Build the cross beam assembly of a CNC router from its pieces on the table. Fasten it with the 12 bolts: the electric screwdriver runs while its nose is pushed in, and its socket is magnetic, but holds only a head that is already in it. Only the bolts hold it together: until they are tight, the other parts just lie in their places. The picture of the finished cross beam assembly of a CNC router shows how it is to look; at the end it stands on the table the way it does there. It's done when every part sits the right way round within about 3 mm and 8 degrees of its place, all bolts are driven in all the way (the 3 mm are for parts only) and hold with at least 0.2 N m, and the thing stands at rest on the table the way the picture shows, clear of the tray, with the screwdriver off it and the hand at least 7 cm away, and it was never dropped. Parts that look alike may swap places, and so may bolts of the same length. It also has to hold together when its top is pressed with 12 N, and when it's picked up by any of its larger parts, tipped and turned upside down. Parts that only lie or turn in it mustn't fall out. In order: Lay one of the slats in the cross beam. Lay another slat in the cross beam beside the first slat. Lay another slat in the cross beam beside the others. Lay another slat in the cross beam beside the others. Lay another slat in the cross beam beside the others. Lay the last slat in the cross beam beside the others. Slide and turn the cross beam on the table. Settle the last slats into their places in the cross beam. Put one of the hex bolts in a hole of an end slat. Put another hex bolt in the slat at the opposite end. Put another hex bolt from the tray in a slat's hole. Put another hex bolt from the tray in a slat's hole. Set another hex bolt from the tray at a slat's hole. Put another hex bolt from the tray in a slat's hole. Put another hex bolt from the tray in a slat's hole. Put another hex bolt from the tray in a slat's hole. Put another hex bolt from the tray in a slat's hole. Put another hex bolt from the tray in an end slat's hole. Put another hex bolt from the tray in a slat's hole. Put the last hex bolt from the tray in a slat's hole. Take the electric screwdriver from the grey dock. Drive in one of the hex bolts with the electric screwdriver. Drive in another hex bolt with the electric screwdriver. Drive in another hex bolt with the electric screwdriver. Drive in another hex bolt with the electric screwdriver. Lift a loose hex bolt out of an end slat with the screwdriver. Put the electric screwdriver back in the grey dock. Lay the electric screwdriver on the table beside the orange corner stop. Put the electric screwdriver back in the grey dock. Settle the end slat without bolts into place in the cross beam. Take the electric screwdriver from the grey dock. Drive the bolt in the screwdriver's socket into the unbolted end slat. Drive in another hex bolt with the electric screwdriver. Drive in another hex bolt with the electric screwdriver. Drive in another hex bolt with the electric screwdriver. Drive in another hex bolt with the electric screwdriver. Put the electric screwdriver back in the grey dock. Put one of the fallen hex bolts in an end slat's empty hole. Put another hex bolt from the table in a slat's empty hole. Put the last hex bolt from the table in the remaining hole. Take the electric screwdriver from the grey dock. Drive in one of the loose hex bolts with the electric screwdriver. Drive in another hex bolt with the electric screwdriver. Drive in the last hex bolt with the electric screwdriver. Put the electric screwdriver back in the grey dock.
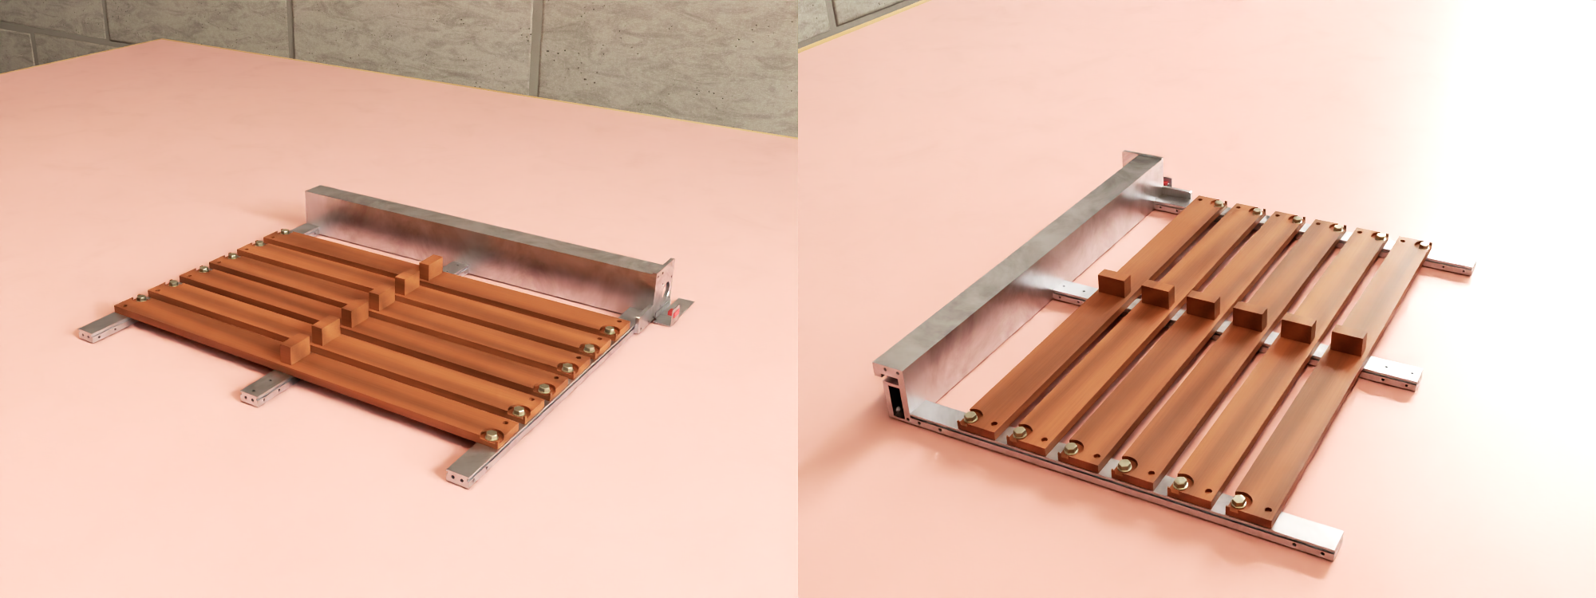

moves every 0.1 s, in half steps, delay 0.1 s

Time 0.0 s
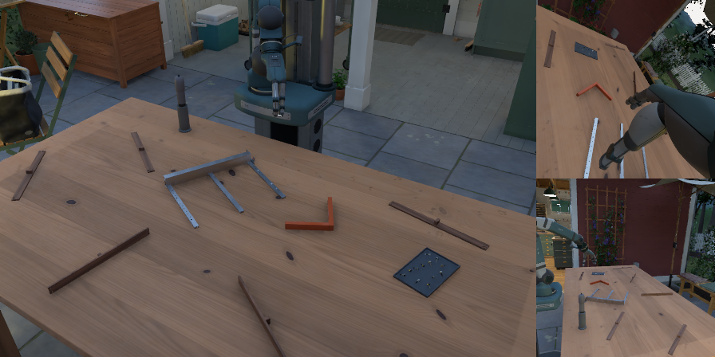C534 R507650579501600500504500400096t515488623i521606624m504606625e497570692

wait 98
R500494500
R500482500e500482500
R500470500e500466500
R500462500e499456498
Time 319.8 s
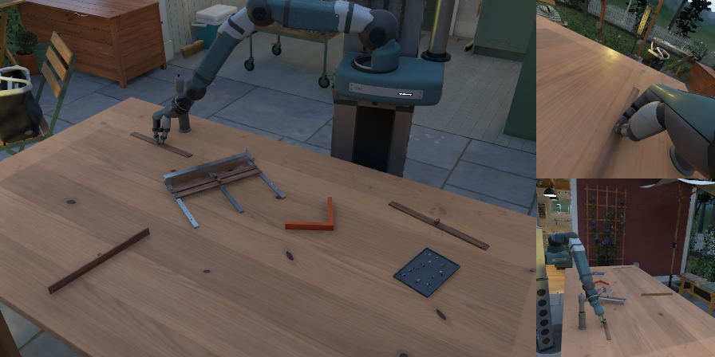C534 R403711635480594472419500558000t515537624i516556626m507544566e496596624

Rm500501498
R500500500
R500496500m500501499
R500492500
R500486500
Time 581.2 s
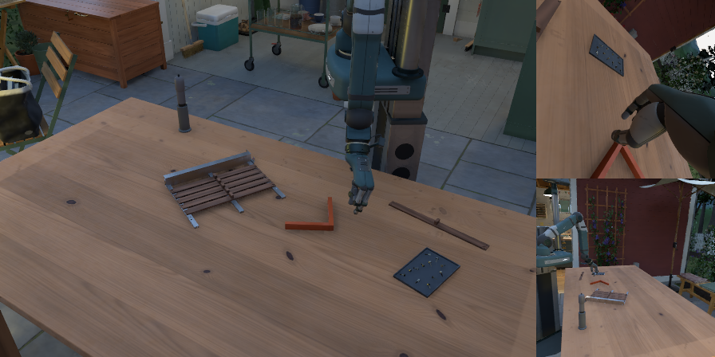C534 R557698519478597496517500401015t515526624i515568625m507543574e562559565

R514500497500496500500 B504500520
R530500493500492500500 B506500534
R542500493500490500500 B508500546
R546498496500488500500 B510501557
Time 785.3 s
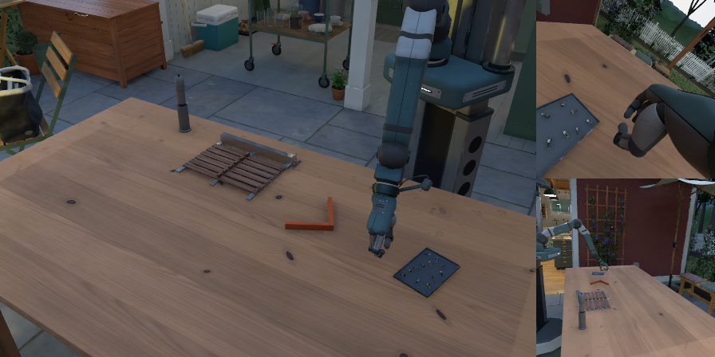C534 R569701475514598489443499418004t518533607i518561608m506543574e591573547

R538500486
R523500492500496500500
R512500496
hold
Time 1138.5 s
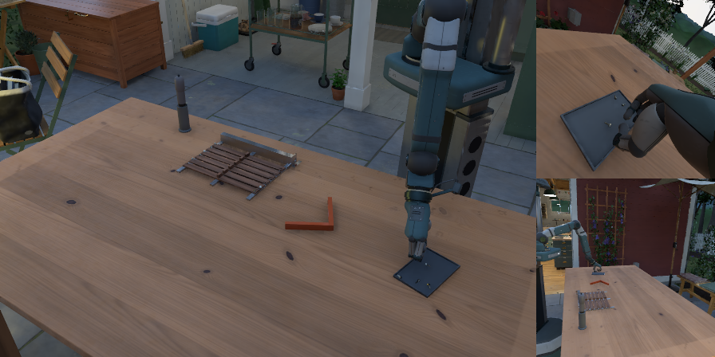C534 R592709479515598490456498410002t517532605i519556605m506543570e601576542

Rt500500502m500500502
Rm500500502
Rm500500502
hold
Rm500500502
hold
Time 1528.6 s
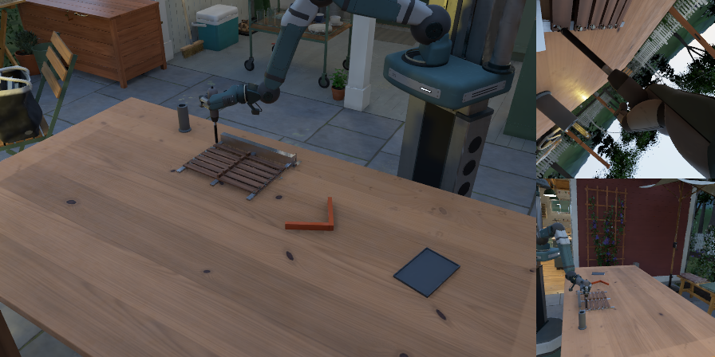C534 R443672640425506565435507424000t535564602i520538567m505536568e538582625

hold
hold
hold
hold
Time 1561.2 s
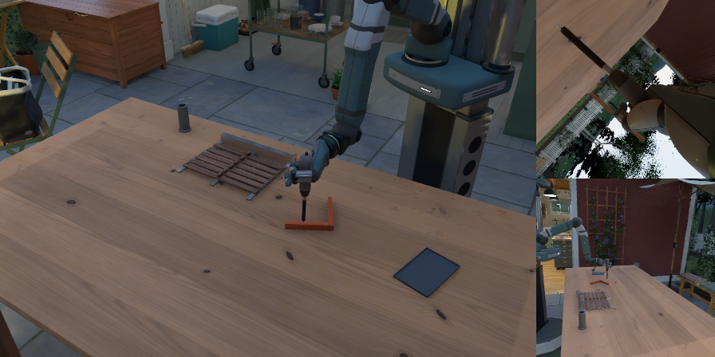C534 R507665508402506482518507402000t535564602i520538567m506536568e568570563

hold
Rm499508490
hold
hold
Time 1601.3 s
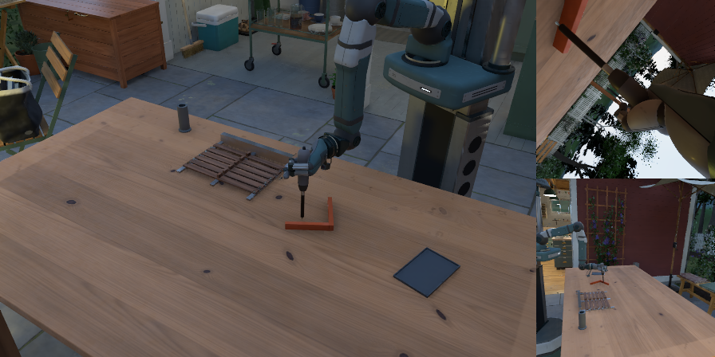C534 R506672526401504490509495401000t535564603i520538567m505536569e561578565

R501494486520496499500
R501498493511498499500
hold
hold
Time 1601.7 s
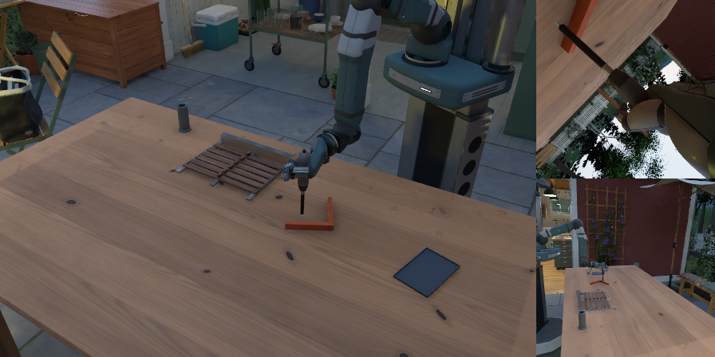C534 R506671523401506489512509401000t535564603i520538567m505536569e563573565

hold
hold
hold
hold
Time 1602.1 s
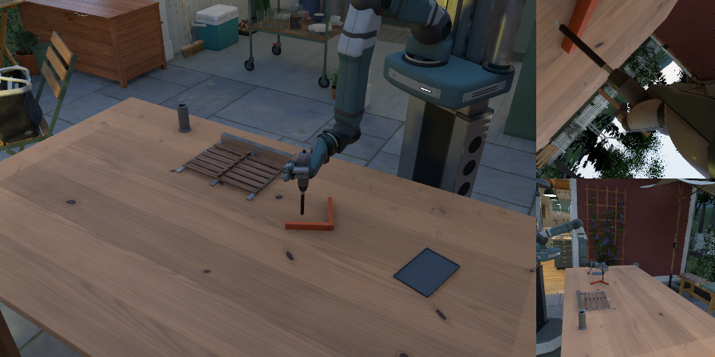C534 R506671523401506489512509401000t535564603i520538567m505536569e563573565

hold
hold
hold
hold
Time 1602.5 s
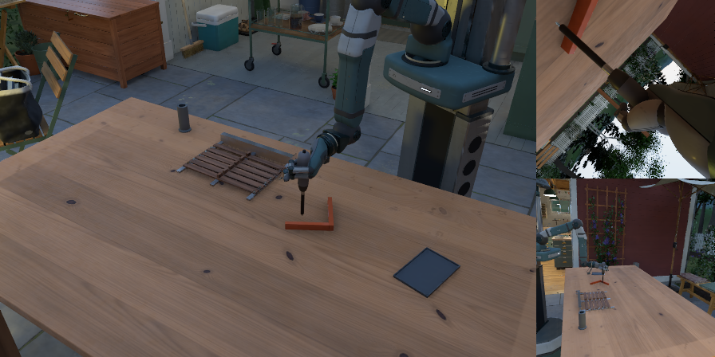C534 R506671523401506489512509401000t535564603i520538567m505536569e563573565

hold
hold
hold
hold
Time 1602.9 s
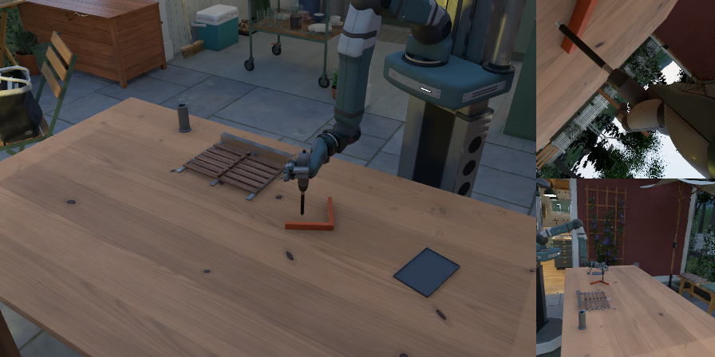C534 R506671523401506489512509401000t535564603i520538567m505536569e563573565

Ri500507490
hold
hold
hold
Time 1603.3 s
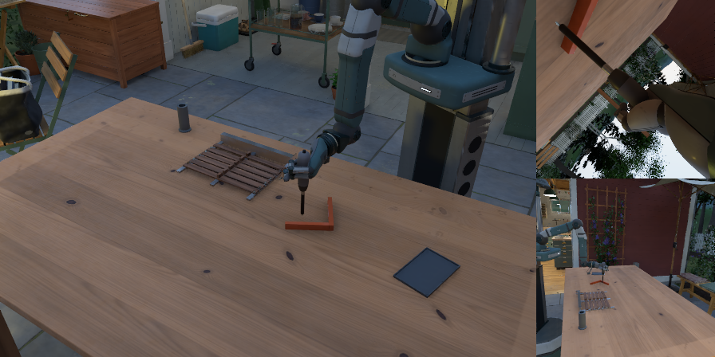C534 R506671523401506489512509401000t535564603i520538567m505536568e563573565

hold
hold
hold
hold
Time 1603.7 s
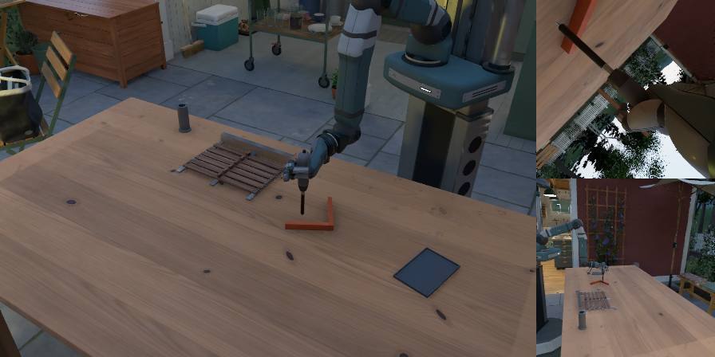C534 R506671523401506489512509401000t535564603i520538567m505536568e563573565

hold
hold
hold
hold
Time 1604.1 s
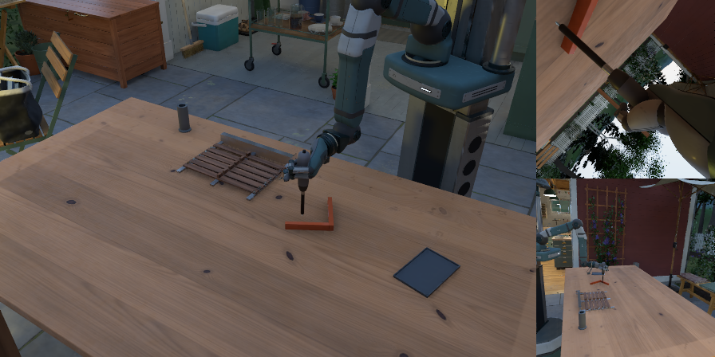C534 R506671523401506489512509401000t535564603i520538567m505536568e563573565

hold
hold
hold
Ri500508491
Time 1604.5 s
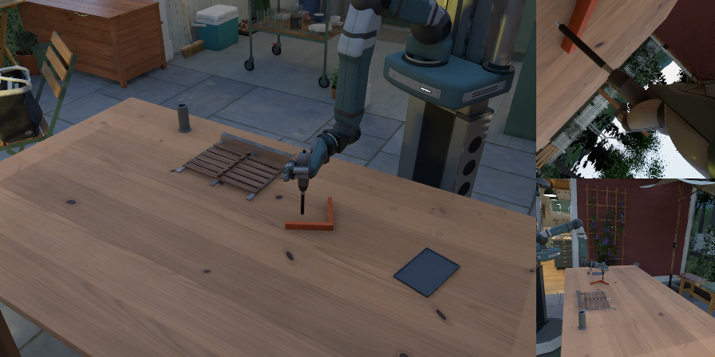C534 R506671523401506489512509401000t535564603i520538567m505536568e563573565

hold
hold
hold
hold
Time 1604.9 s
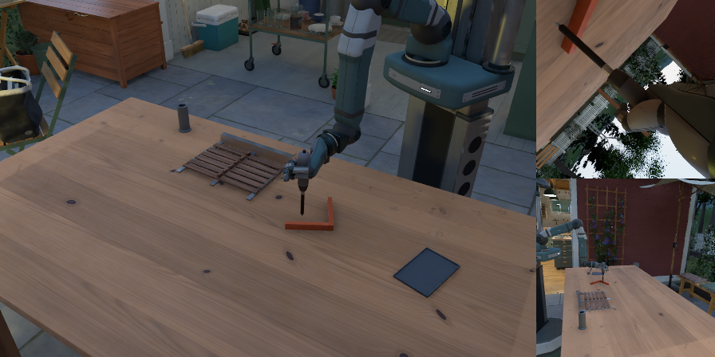C534 R506671523401506489512509401000t535564603i520538567m505536569e563573565

hold
hold
hold
hold
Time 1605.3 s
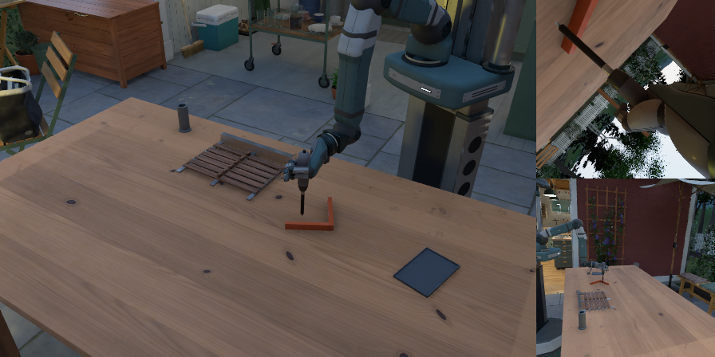C534 R506671523401506489512509401000t535564603i520538567m505536569e563573565

hold
hold
hold
hold
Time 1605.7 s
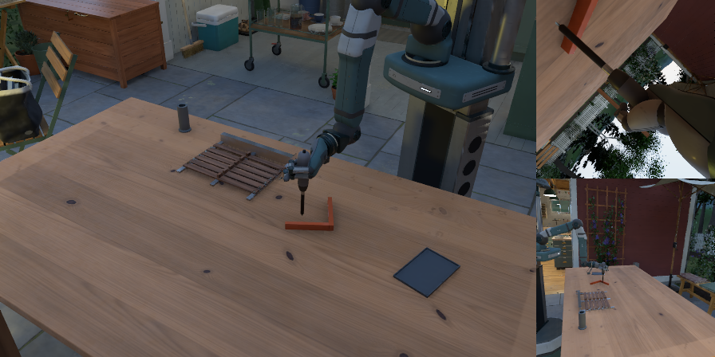C534 R506671523401506489512509401000t535564603i520538567m505536569e563573565

hold
hold
hold
hold
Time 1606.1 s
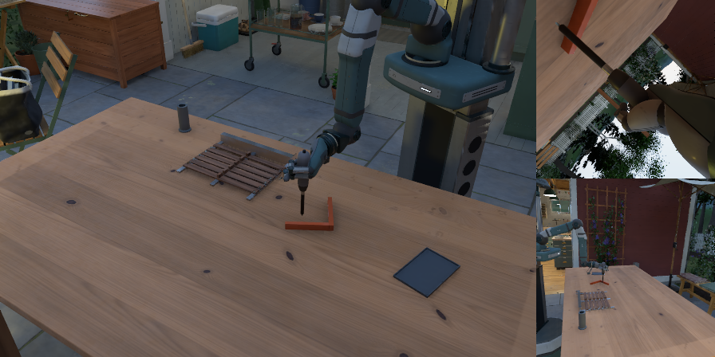C534 R506671523401506489512509401000t535564603i520538567m505536569e563573565

hold
hold
hold
hold
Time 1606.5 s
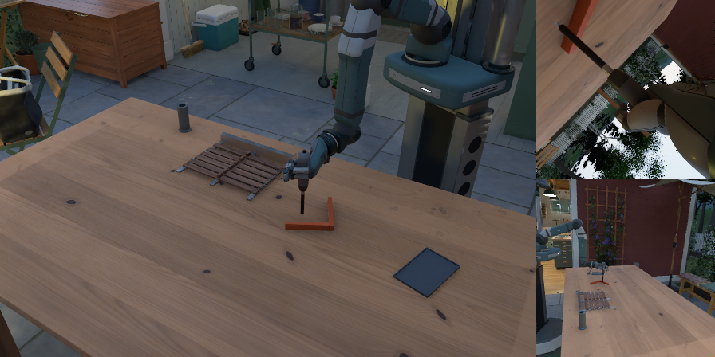C534 R506671523401506489512509401000t535564603i520538567m505536569e563573565

hold
hold
hold
hold
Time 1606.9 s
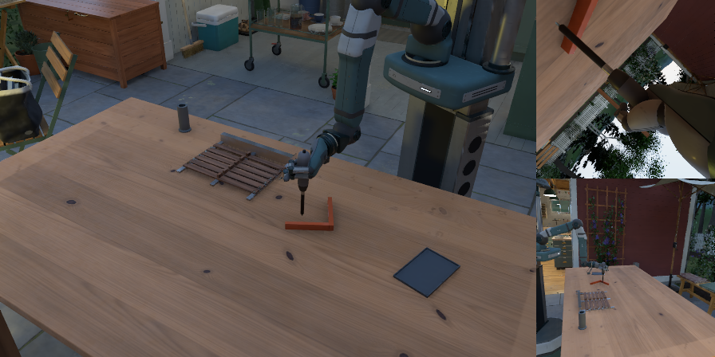C534 R506671523401506489512509401000t535564603i520538567m505536569e563573565

hold
Ri501507490
R504502507496500500500
R508508514491502505500
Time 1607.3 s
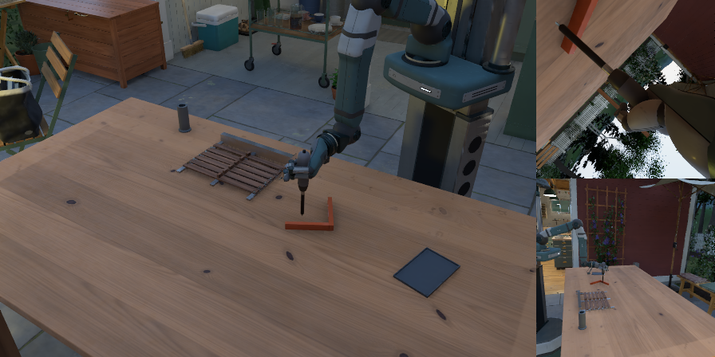C534 R506671523401506489512508401000t535564603i520538567m505536568e563573565

R507510512491502505500
R504508507495500503500
R503506505
hold
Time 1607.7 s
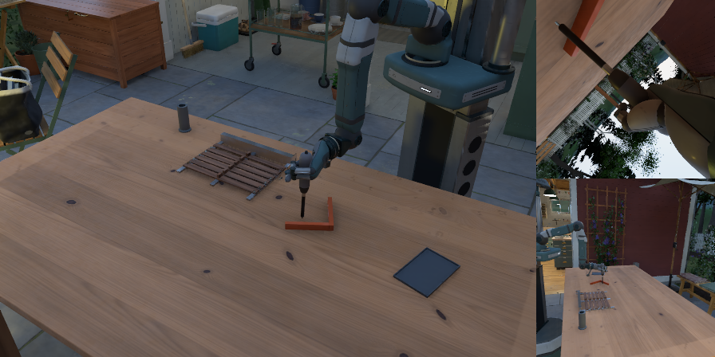C534 R507673525401502489511504401000t535564603i520538567m505536568e561578564

hold
R500498500
hold
hold
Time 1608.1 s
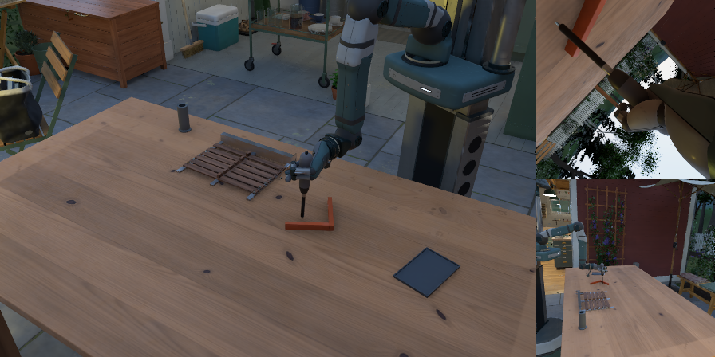C534 R507673525401502489511504401000t535564603i520538567m505536568e561578564

Ri500508491
hold
R500500500499500498500
hold
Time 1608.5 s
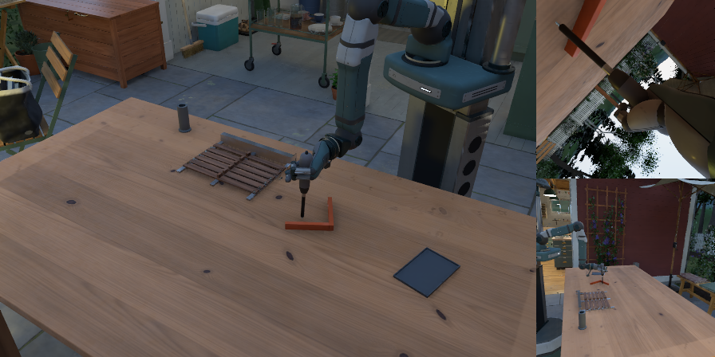C534 R507673525401502489511504401000t535564603i520538567m505536569e561578564

R500500500
hold
hold
hold
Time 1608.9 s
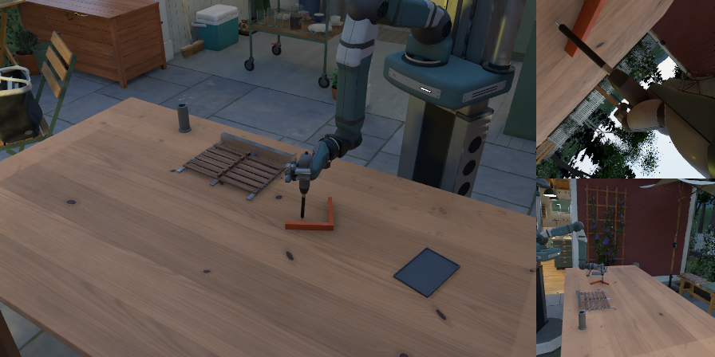C534 R507674525401502489511503401000t535564603i520538567m505536569e561579564

hold
hold
R500500500
hold
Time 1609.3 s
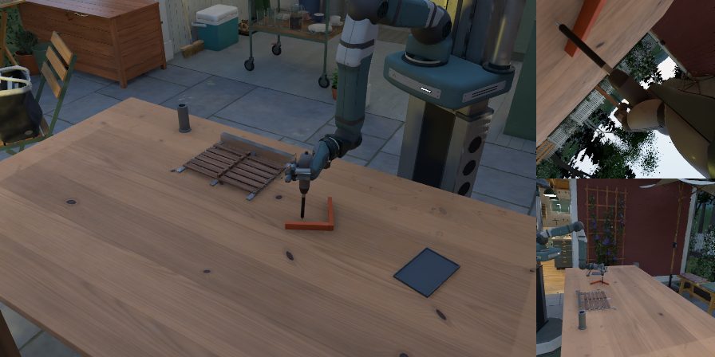C534 R507674525401502489511503401000t535564603i520538567m505536569e561579564

R500500500
hold
hold
hold
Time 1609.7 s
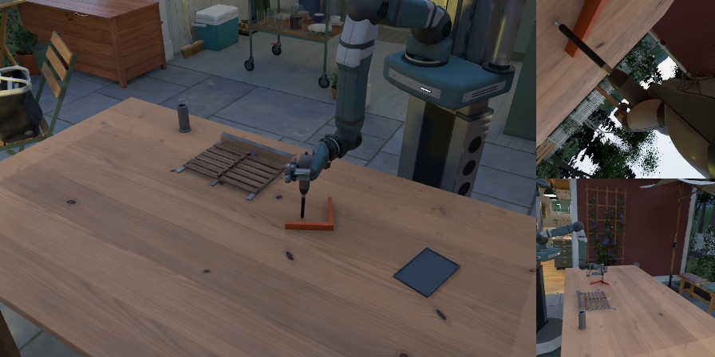C534 R507674525401502489511503401000t535564603i520538567m505536569e561579564

hold
hold
R500500500
hold
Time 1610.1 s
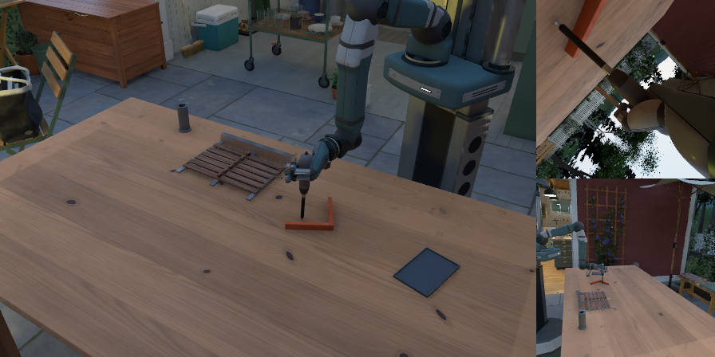C534 R507674525401502489511503401000t535564603i520538567m505536569e561579564

R500500500
hold
hold
hold
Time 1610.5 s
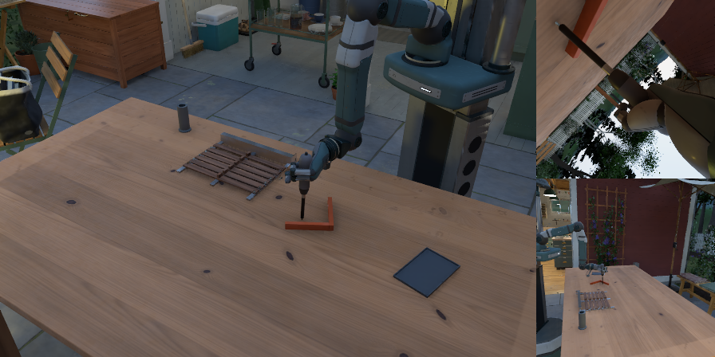C534 R507674525401502489511503401000t535564603i520538567m505536569e561579564

hold
hold
hold
hold
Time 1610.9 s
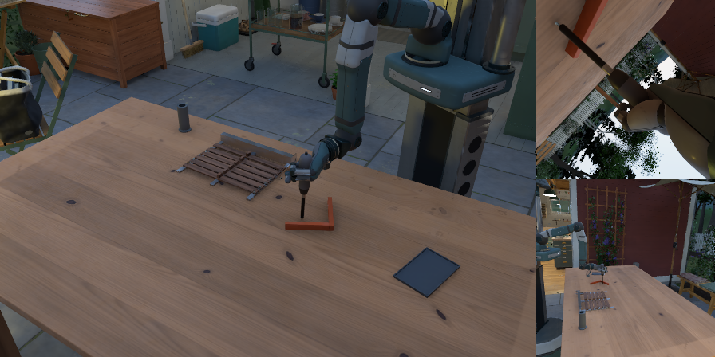C534 R507674525401502489511503401000t535564603i520538567m505536569e561579564

R500500500
hold
hold
hold
hold
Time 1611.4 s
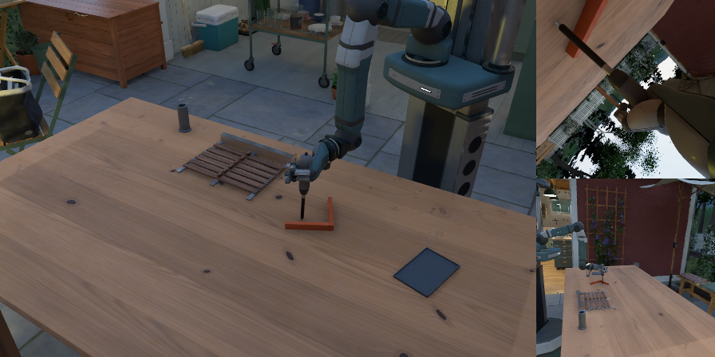C534 R507674525401502489511503401000t535564603i520538567m505536569e561579564

hold
hold
R501500502
hold
